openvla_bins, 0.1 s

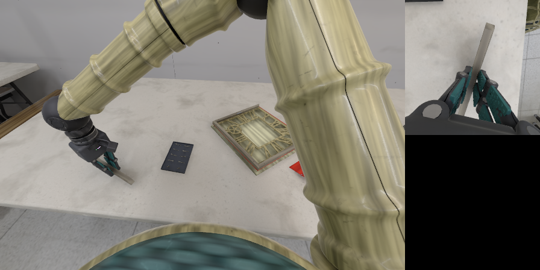R -325 112 525, 0 71 70, -48 61 -62, 15. Base. Head 6 44. Camera 1264, 0 -71 -70

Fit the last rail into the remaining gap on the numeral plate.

137 115 120 127 135 129 0 128 128 128 128 128
